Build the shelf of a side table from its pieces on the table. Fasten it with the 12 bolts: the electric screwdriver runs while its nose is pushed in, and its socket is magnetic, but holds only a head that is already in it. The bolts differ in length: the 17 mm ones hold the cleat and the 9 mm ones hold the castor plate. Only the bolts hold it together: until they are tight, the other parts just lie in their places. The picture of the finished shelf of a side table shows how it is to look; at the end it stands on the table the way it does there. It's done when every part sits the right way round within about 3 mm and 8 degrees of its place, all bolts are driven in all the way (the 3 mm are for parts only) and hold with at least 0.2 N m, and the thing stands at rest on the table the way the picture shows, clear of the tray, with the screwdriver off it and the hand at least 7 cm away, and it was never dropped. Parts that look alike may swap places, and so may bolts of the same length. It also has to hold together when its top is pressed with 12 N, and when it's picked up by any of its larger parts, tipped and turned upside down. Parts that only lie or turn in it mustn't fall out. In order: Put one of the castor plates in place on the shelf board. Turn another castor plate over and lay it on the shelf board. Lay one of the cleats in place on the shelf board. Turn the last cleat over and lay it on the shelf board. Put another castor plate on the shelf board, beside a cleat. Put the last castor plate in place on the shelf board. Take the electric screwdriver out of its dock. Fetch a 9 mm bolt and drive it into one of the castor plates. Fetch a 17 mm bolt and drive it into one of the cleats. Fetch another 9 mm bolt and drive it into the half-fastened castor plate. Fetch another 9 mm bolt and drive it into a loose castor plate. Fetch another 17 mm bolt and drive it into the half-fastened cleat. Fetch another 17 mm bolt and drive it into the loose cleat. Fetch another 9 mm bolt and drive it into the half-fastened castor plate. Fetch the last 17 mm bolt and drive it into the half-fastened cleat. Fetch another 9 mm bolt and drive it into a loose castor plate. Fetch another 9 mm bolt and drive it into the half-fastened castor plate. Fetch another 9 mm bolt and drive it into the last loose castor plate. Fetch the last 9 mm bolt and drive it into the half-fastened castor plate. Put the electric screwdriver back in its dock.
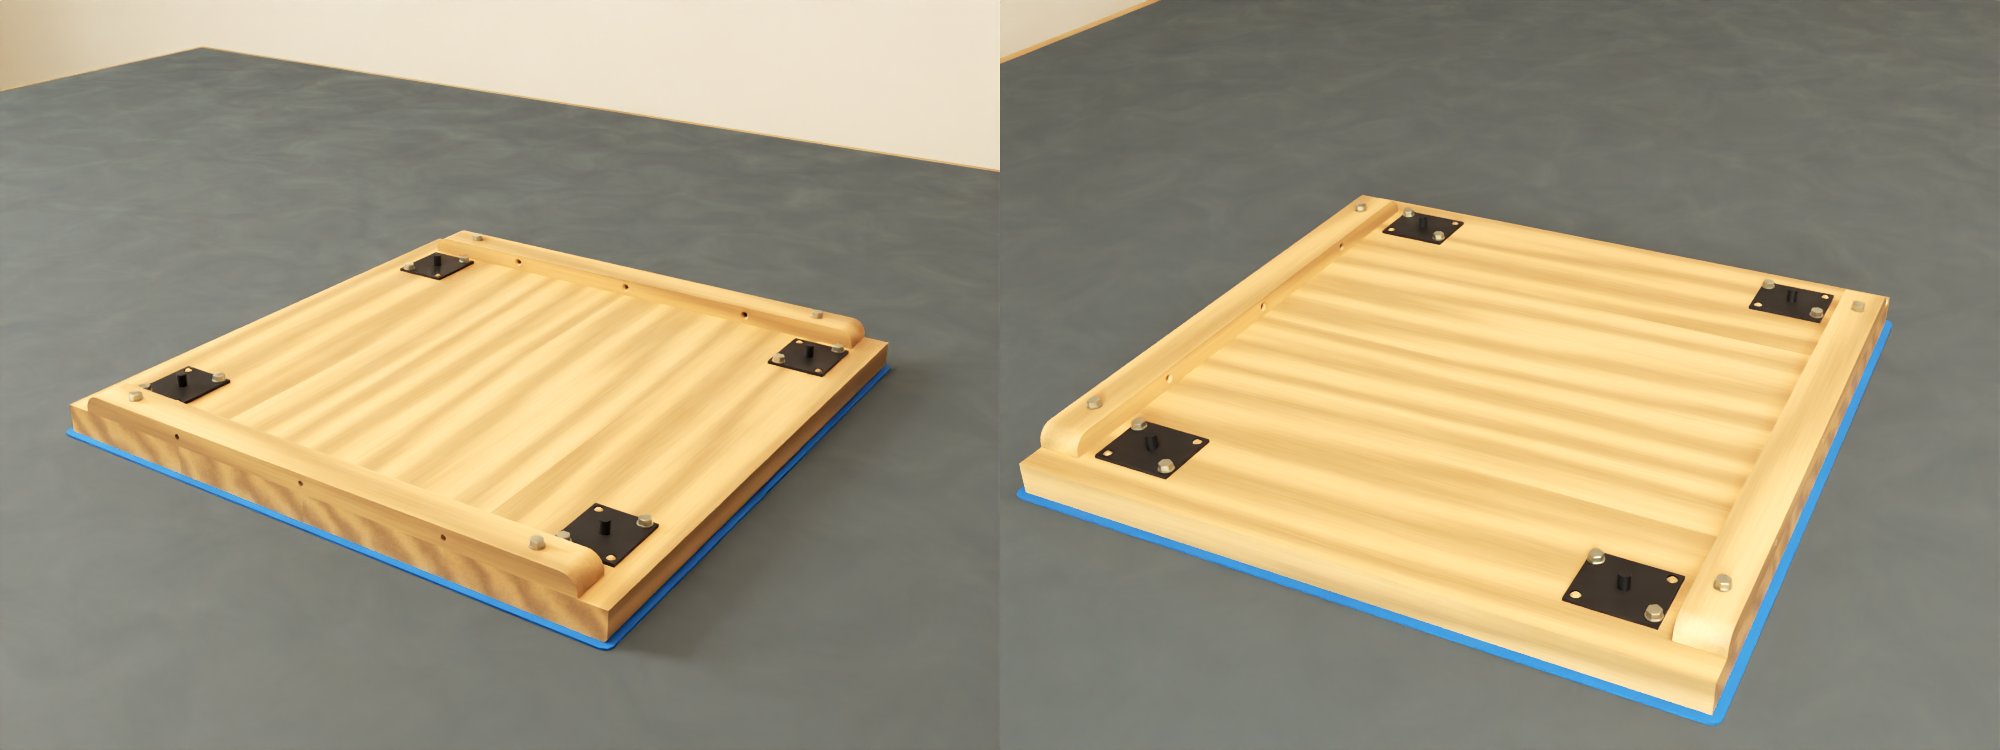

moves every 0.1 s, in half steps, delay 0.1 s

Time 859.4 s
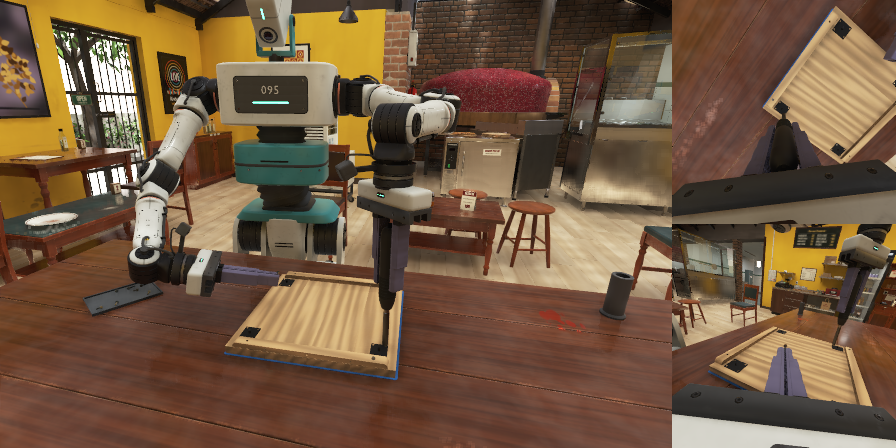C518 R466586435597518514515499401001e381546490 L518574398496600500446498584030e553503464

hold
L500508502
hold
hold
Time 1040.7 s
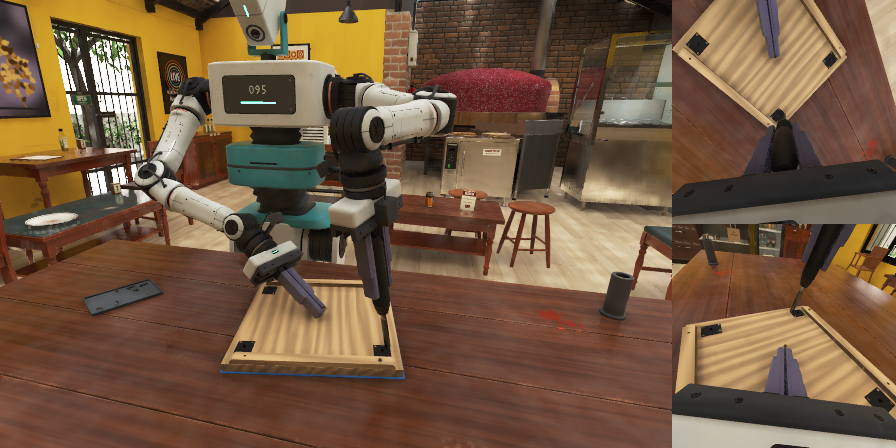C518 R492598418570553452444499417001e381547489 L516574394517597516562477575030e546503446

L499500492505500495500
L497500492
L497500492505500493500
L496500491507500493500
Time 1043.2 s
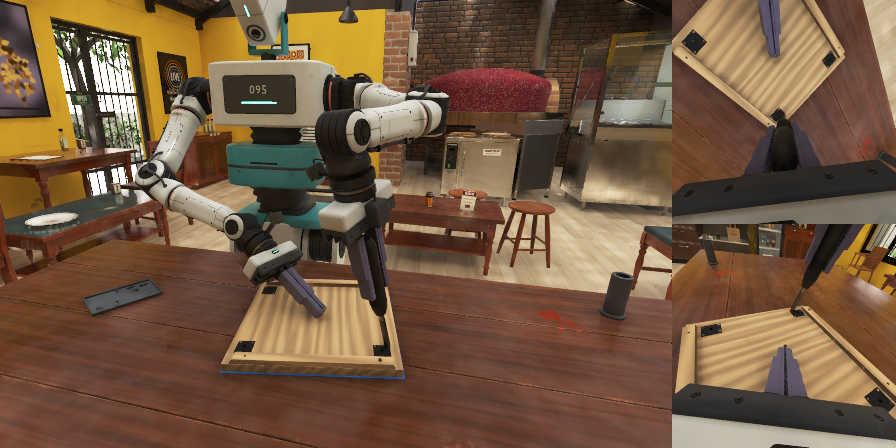C518 R492598418569553452444498417001e381547489 L515574393523596517561472574029e541503443

L490500492508500488500
hold
L490500492
L491500494506502491500
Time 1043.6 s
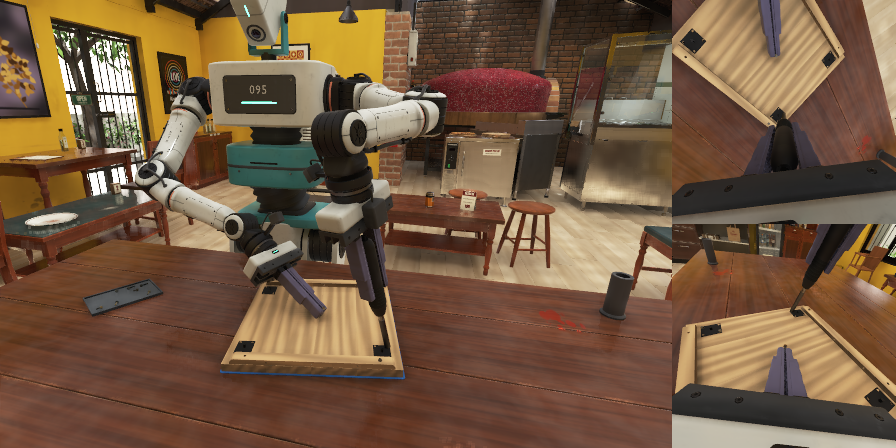C518 R492598418569553452444499417001e381547489 L514574393524595518560471574030e539503443

L493500495
hold
hold
hold
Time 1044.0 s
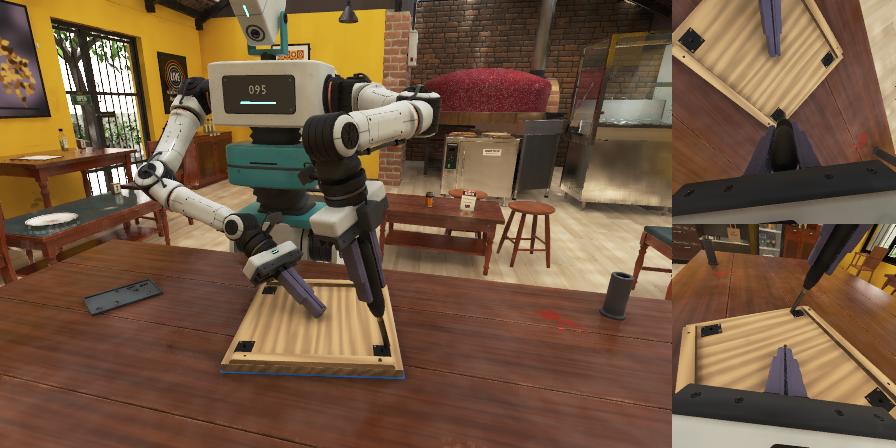C518 R492598418570553452444499417001e380547489 L513574392527594519560468573030e536503441

hold
hold
hold
L502500498502500500500
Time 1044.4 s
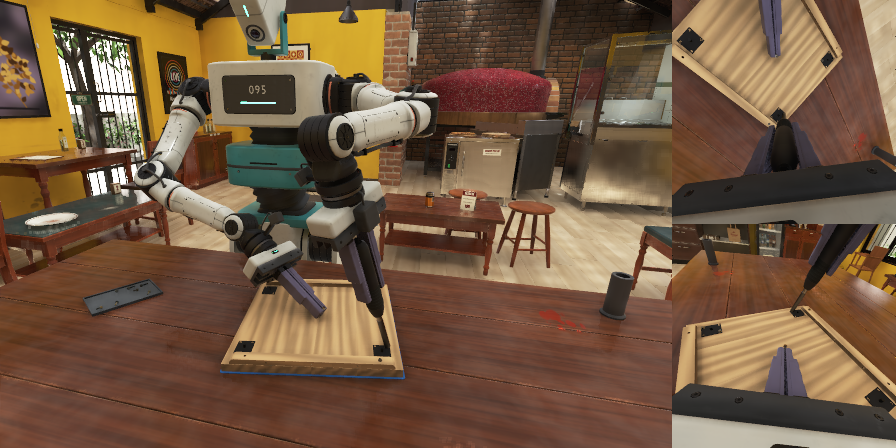C518 R492598418570553452444499417001e380547489 L513574392528594520560467573030e535503441

L502502498502500498500
L500502498
L497502496502502498500
L497500496503502495500
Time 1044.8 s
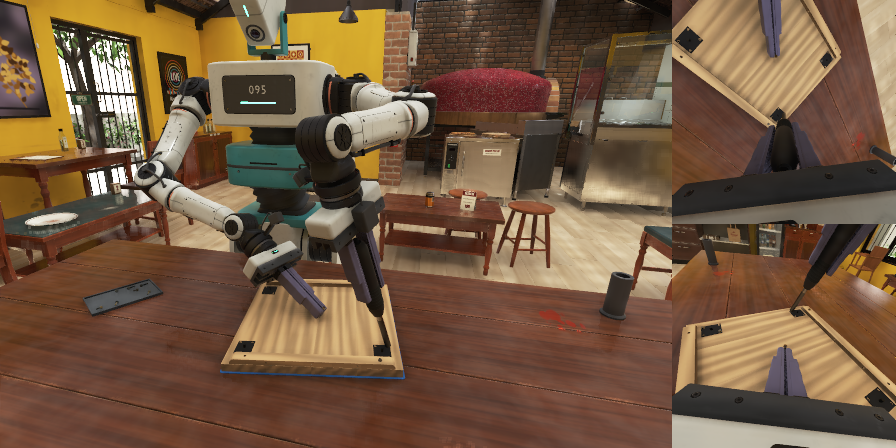C518 R492598418570553452444499417001e381547489 L513574392529593520559466573030e534503441

L497500496
L498502498502500498500
L500502498502500498500
L499502496
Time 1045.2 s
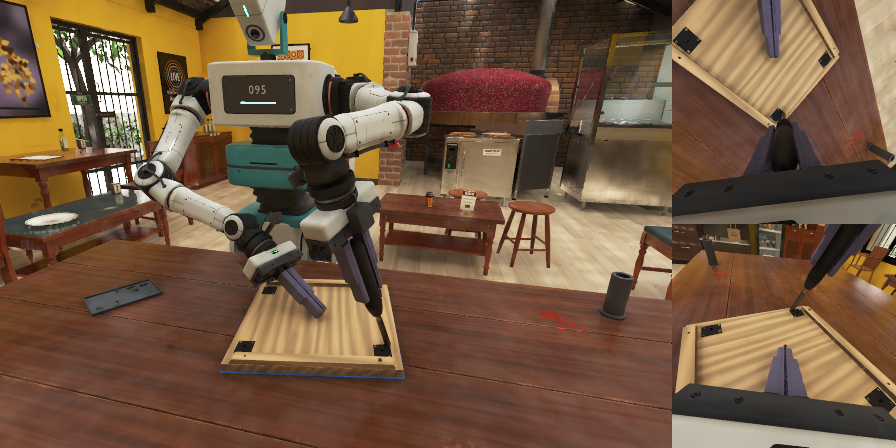C518 R492598418570553452444499417001e381547489 L512573392532592521559463572030e532503440

L501502496501500496500
hold
L499500496
hold
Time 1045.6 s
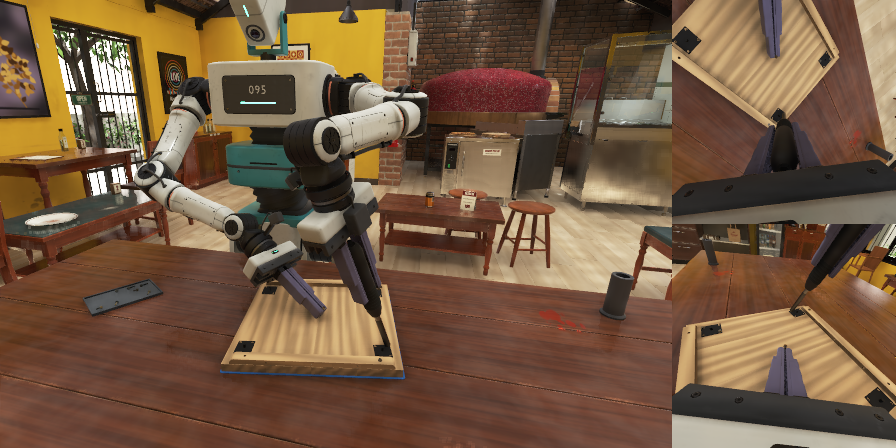C518 R492598418570553452444499417001e381547489 L512574392533592522559462572030e530503440

hold
hold
hold
hold
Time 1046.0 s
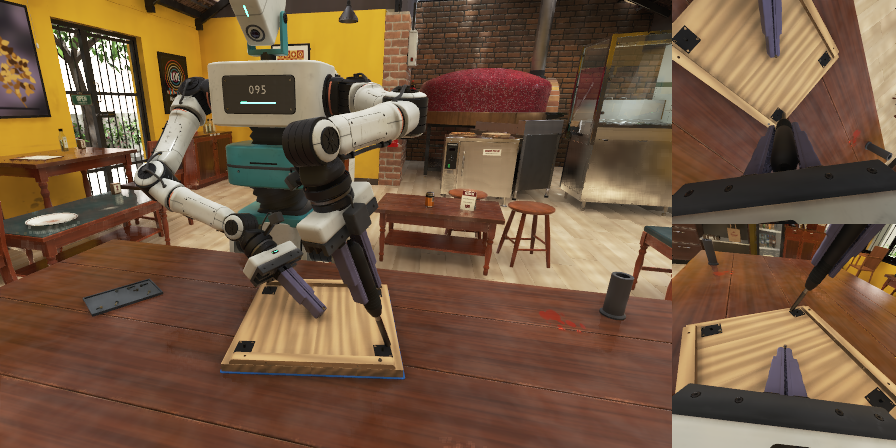C518 R492598418570553452444499417001e381547489 L512573392533592522558462572030e530503440

hold
hold
L500504498502500498500
hold
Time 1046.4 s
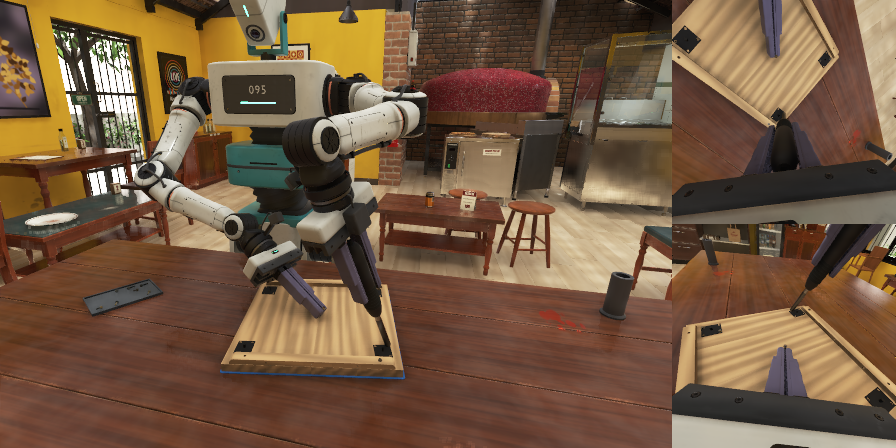C518 R492598418570553452444499417001e381547489 L512573392533592522558462572030e530503440

L499502496502500498500
L499502496
L500502498501502496500
L497502496
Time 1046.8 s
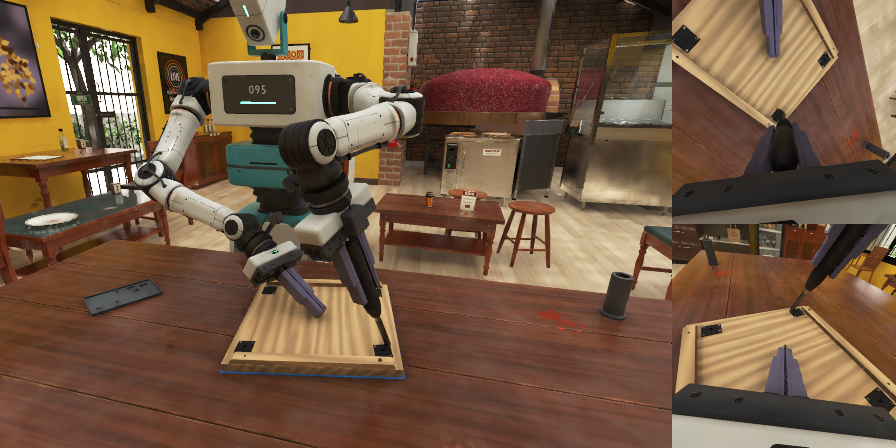C518 R492598418570553452444499417001e381547489 L511574392535591522558460571030e528503439

L499502496501502496500
L497502496
L497502496502500498500
L500502498502500498500
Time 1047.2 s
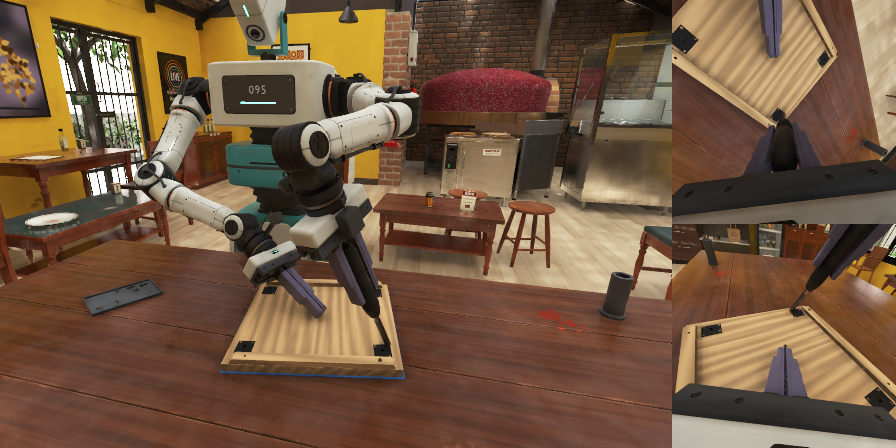C518 R492598418570553452444499417001e381547489 L511574392537590523558459570030e526504439

hold
hold
hold
hold
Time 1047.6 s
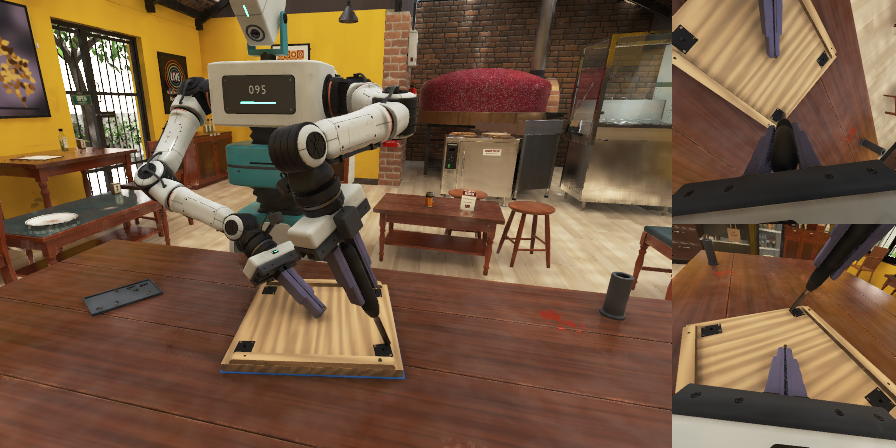C518 R492598418570553452444499417001e381547489 L510574392538590523557458570030e525504439

hold
hold
hold
hold
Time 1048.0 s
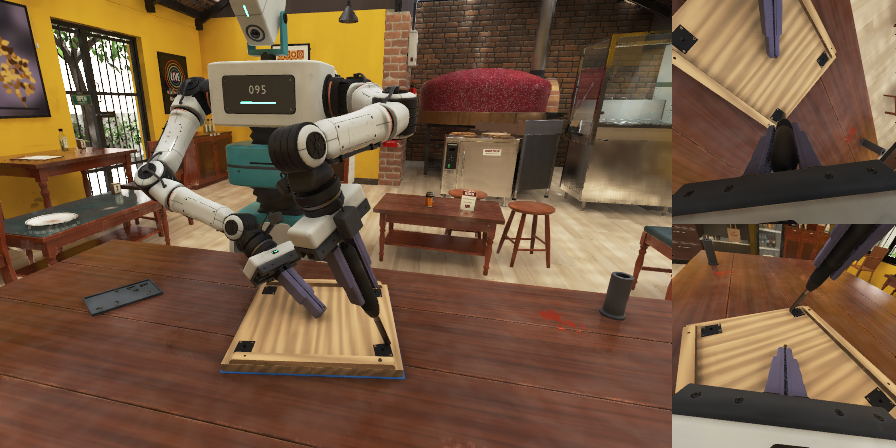C518 R492598418570553452444499417001e381547489 L510574392538590523557458570030e525504439

hold
hold
hold
hold
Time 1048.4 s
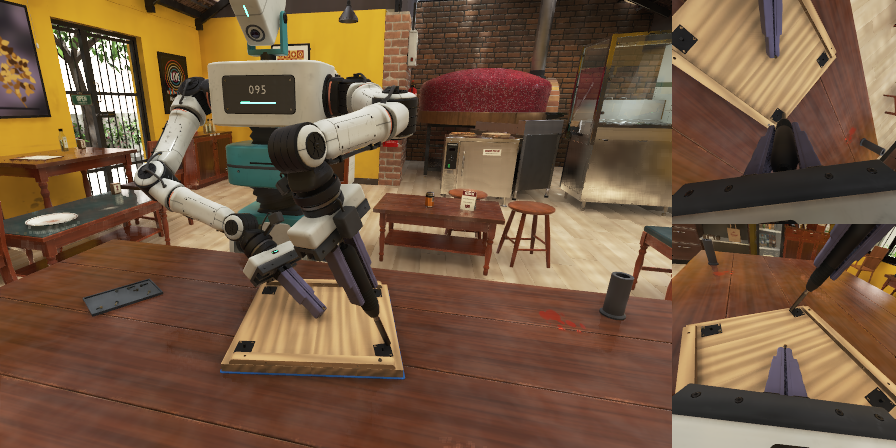C518 R492598418570553452444499417001e381547489 L510574392538590523557458570030e525504438

hold
hold
hold
hold
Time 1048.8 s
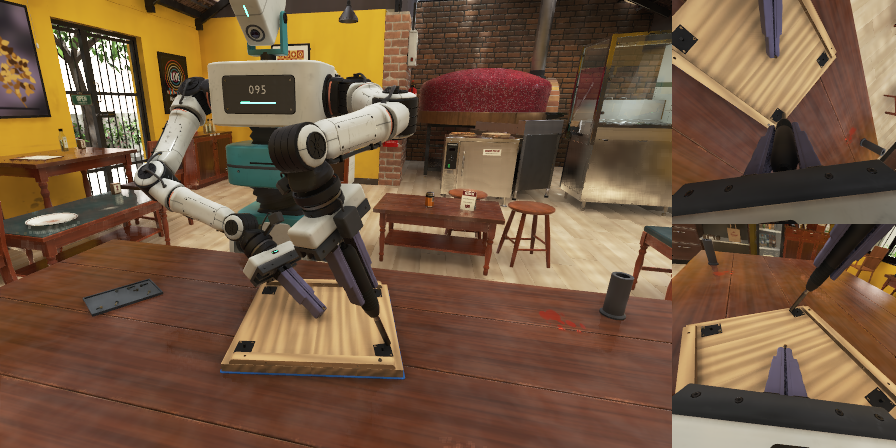C518 R492598418570553452444499417001e381547489 L510574392537590523557458570030e525504439

hold
hold
hold
hold
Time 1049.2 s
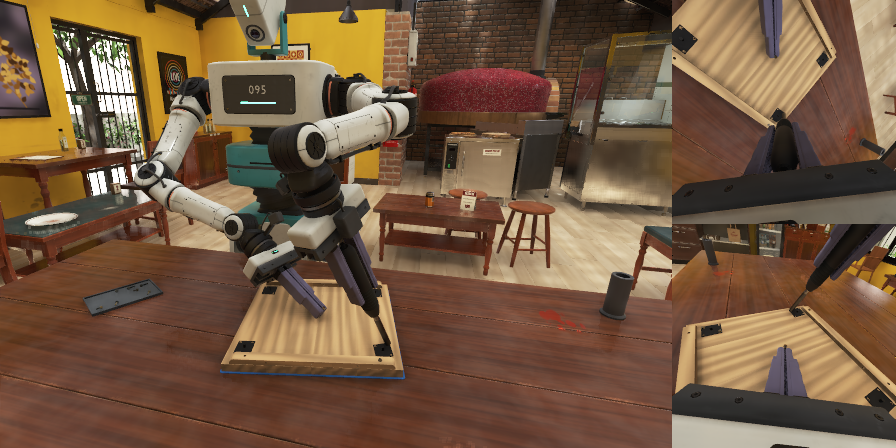C518 R492598418570553452444499417001e381547489 L510574392538590523557458570030e525504439

hold
hold
hold
hold
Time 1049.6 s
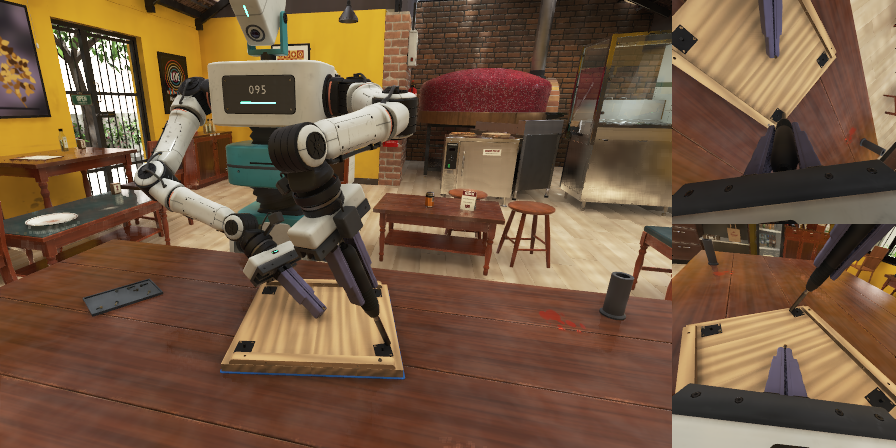C518 R492598418570553452444499417001e381547489 L510574392538590523557458570030e525504439

hold
hold
hold
hold
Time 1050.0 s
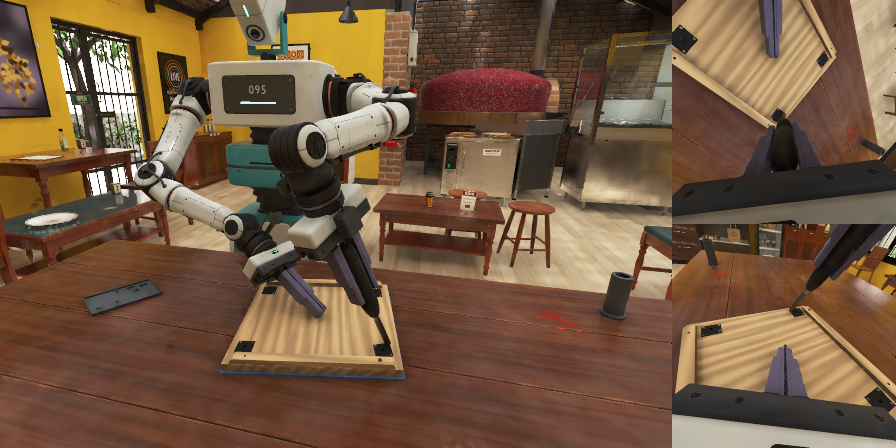C518 R492598418570553452444499417001e381547489 L510574392538590523557458570030e525504439

hold
hold
hold
hold
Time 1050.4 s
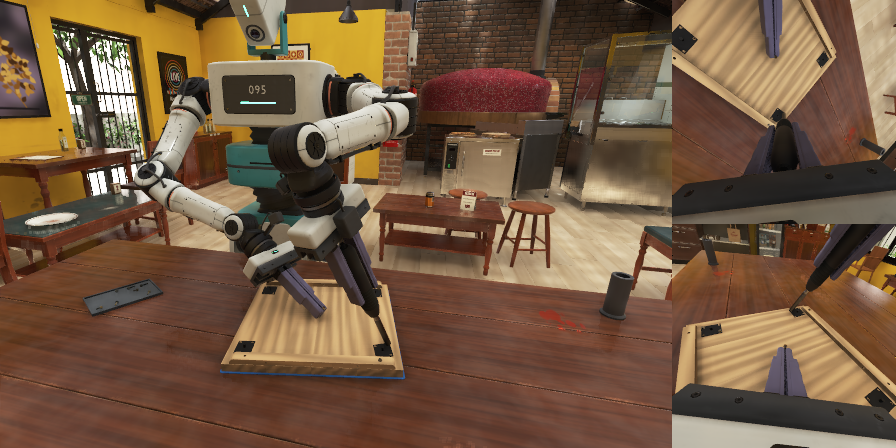C518 R492598418570553452444499417001e381547489 L510574392538590523557458570030e525504439

hold
hold
hold
hold
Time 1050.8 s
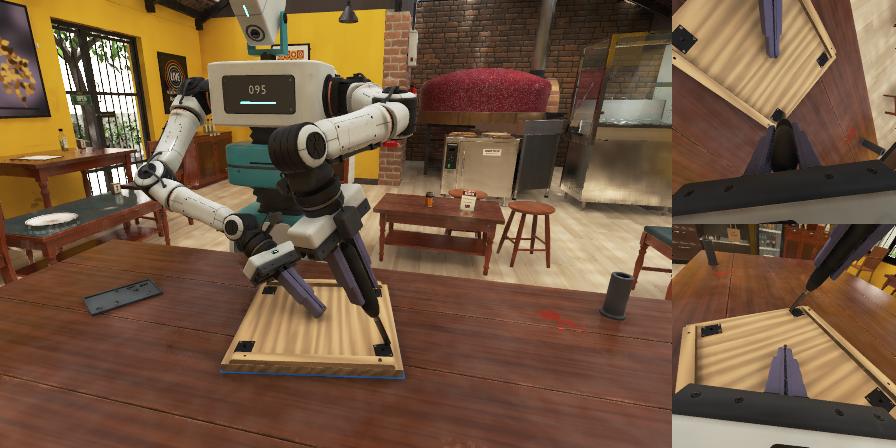C518 R492598418570553452444499417001e381547489 L510574392538590523557458570030e525504439

hold
hold
hold
hold
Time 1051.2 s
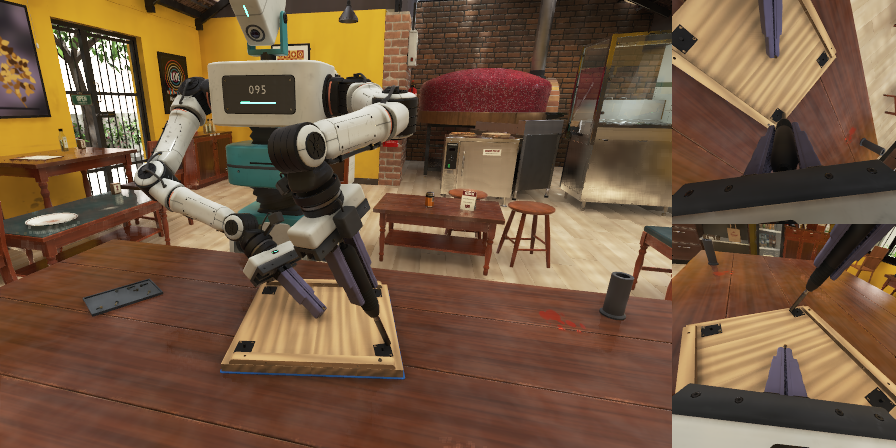C518 R492598418570553452444499417001e381547489 L510574392538590523557458570030e525504439

hold
hold
hold
hold
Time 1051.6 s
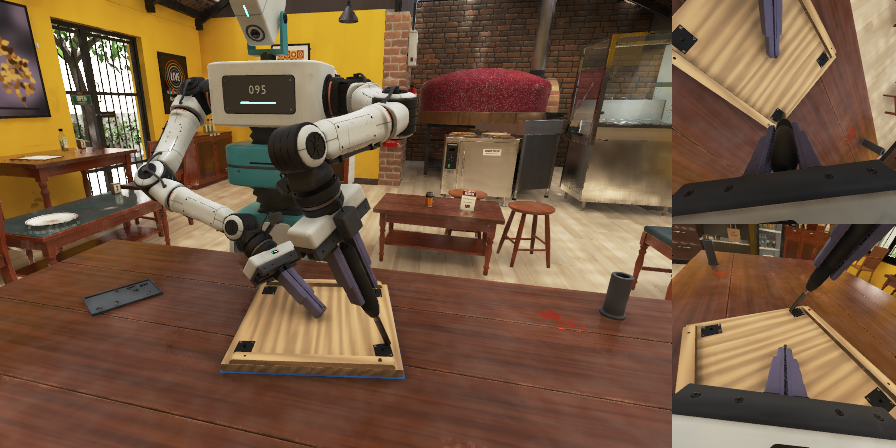C518 R492598418570553452444499417001e381547489 L510574392538590523557458570030e525504439

hold
hold
hold
hold
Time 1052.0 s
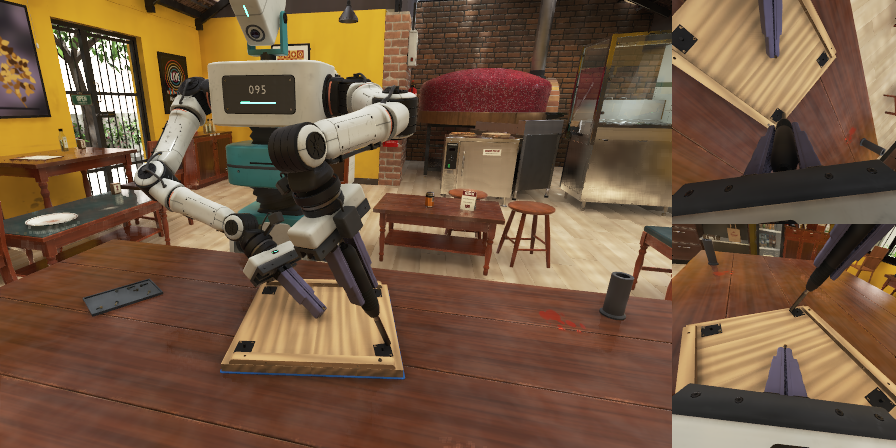C518 R492598418570553452444499417001e381547489 L510574392538590523557458570030e525504439

hold
hold
hold
hold
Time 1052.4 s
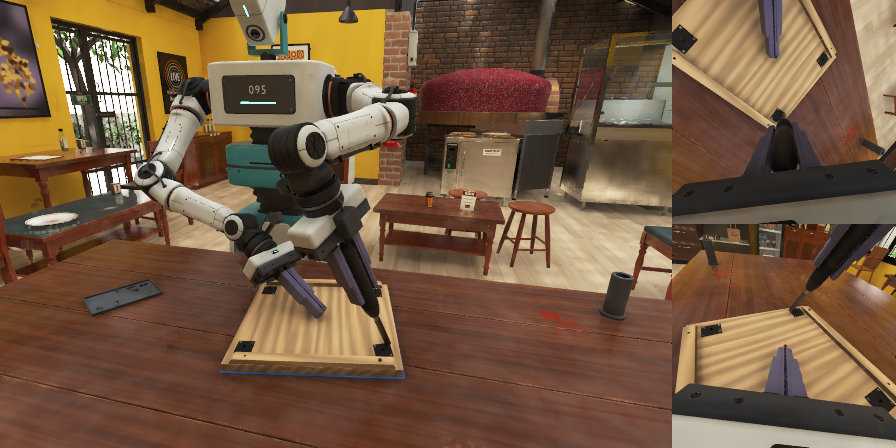C518 R492598418570553452444499417001e381547489 L510574392538590523557458570030e525504439

hold
hold
hold
hold
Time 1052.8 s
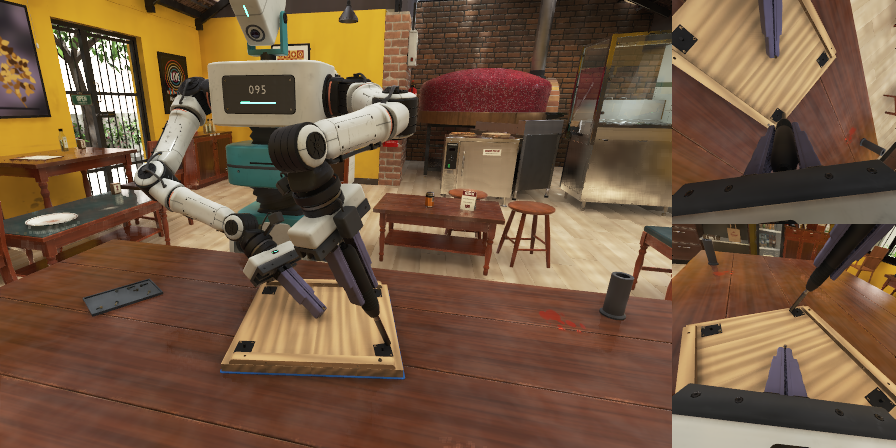C518 R492598418570553452444499417001e381547489 L510574392538590523557458570030e525504439

hold
hold
hold
hold
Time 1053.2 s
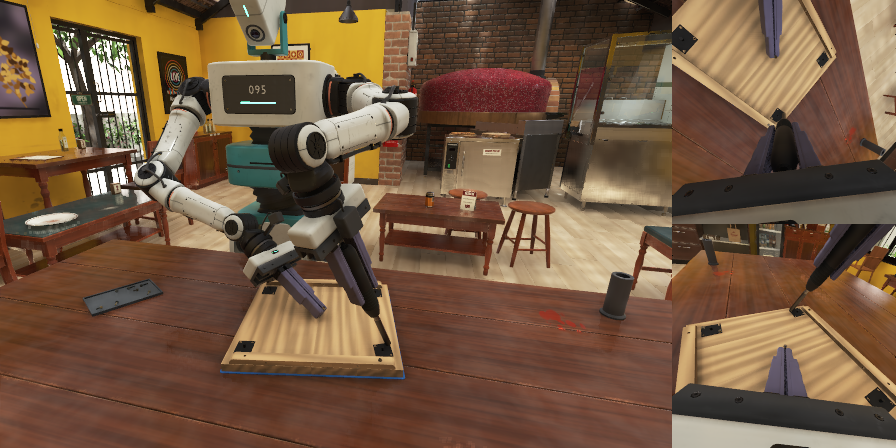C518 R492598418570553452444499417001e381547489 L511574392538590523557458570030e525504439

hold
hold
hold
hold
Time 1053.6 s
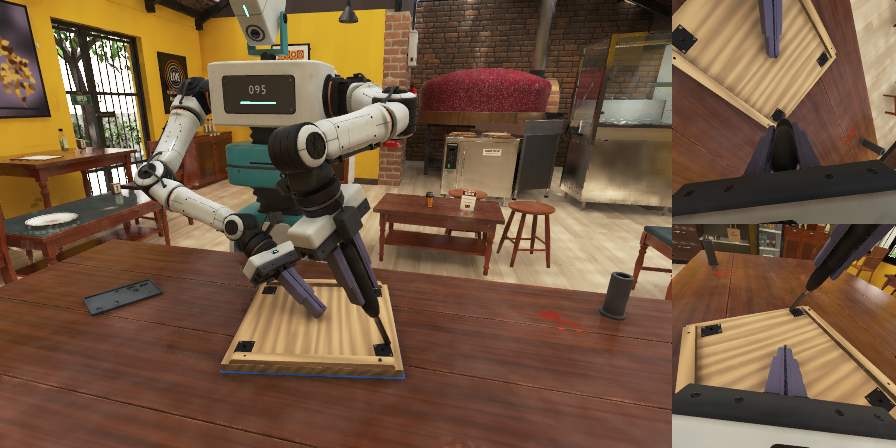C518 R492598418570553452444499417001e381547489 L510574392538590523557458570030e525504439

hold
hold
hold
hold
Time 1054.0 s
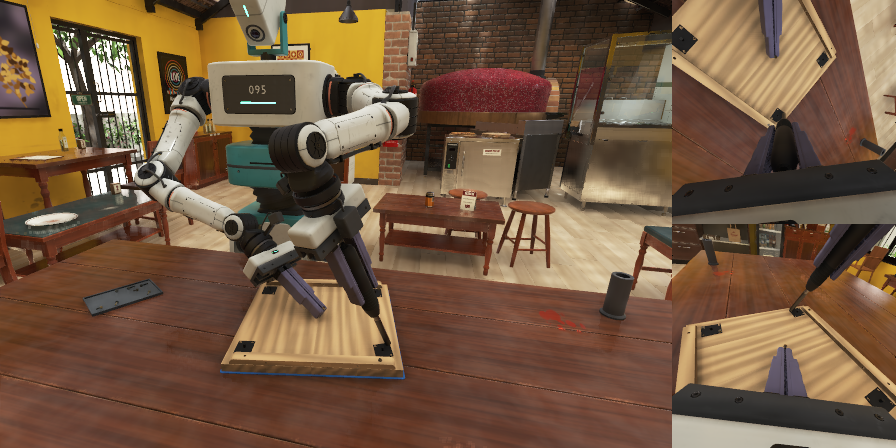C518 R492598418570553452444499417001e381547489 L511574392538590523557458570030e525504439

hold
hold
hold
hold
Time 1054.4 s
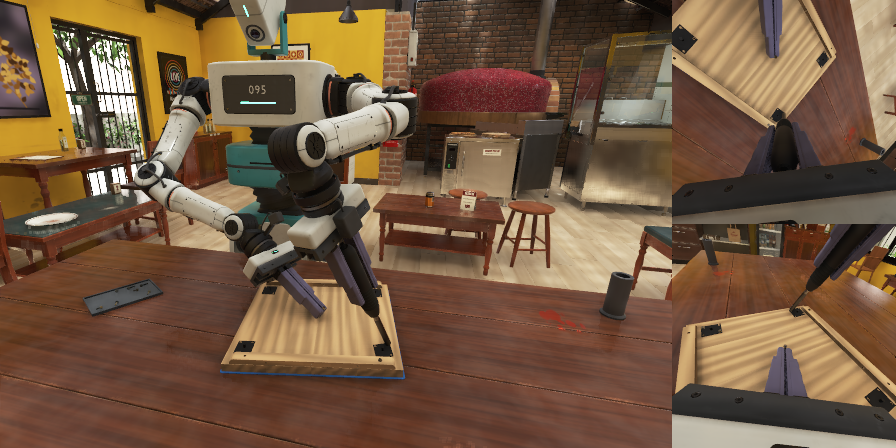C518 R492598418570553452444499417001e381547489 L510574392538590523557458570030e525504439

hold
hold
hold
hold
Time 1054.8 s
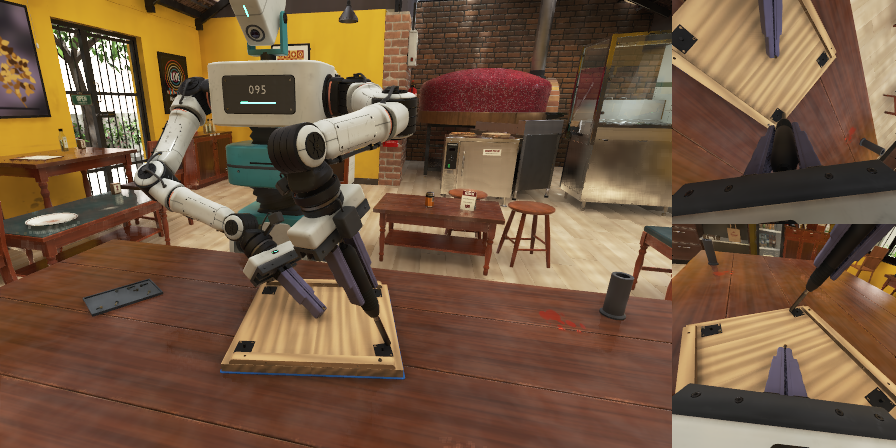C518 R492598418570553452444499417001e381547489 L510574392538590523557457570030e525504438

hold
hold
hold
hold
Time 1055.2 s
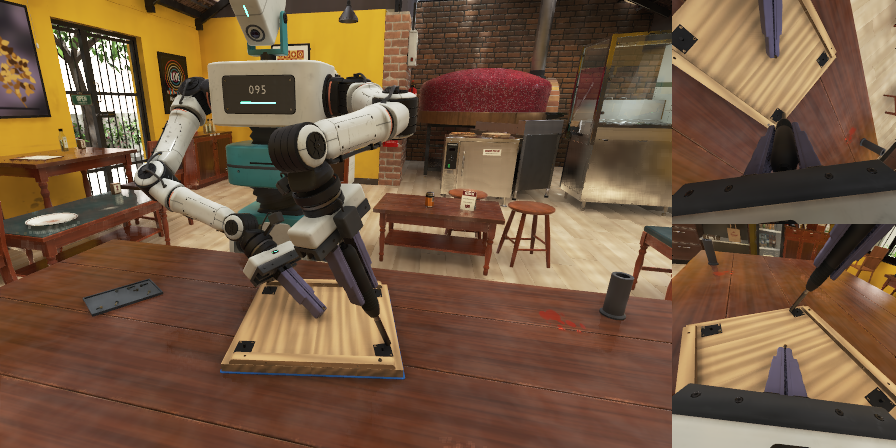C518 R492598418570553452444499417001e381547489 L510574392538590523557458570030e525504439

hold
hold
hold
hold
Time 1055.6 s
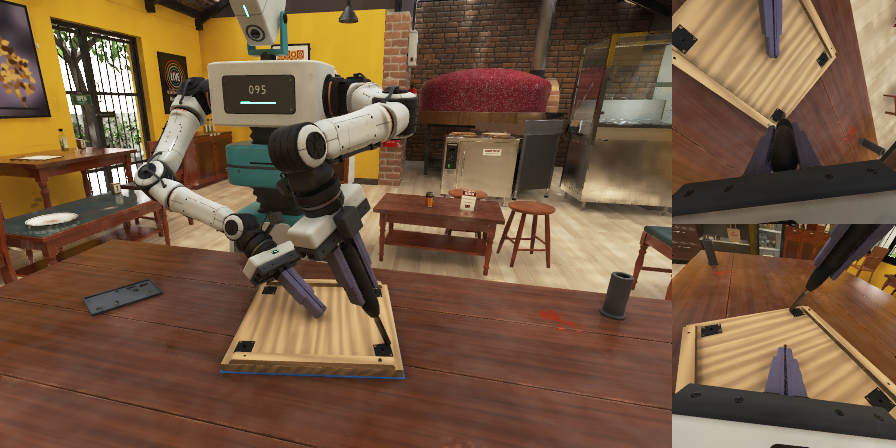C518 R492598418570553452444499417001e381547489 L510574392538590523557458570030e525504439

hold
hold
hold
hold
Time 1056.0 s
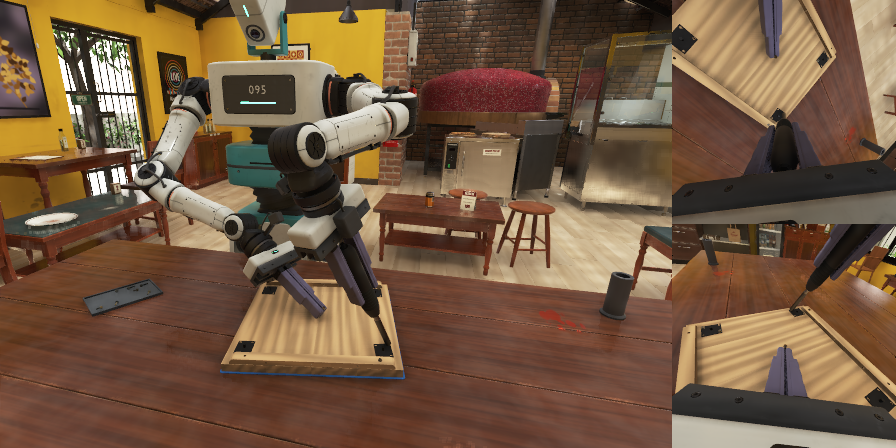C518 R492598418570553452444499417001e381547489 L511574392538590523557458570030e525504438

hold
hold
hold
hold
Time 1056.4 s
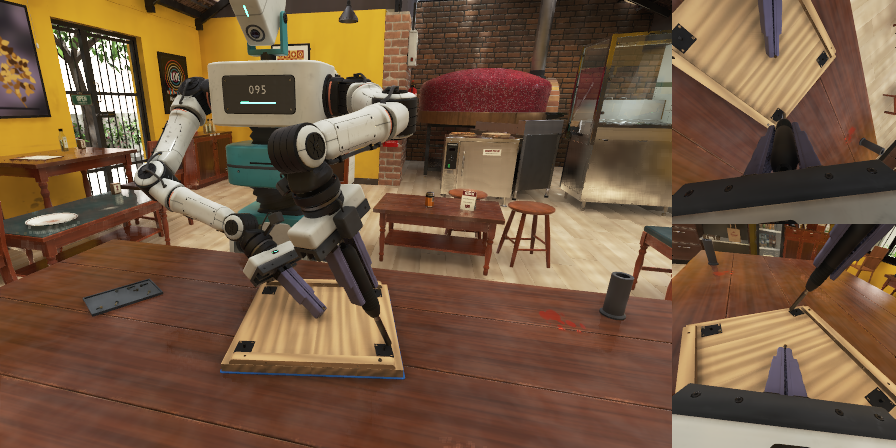C518 R492598418570553452444499417001e381547489 L511574392538589523557457570030e525504438

hold
hold
hold
hold
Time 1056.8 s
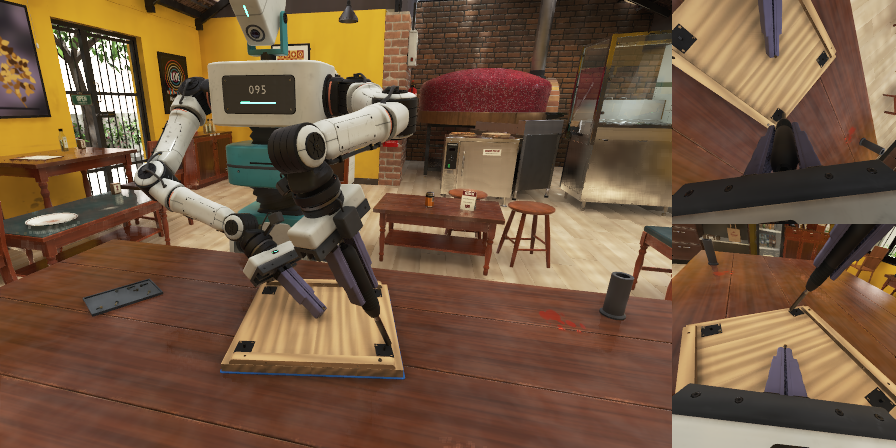C518 R492598418570553452444499417001e381547489 L511574392538589523557457570030e525504438

hold
L502502498498500502500
L506500499499500504500
L508500499497498509500
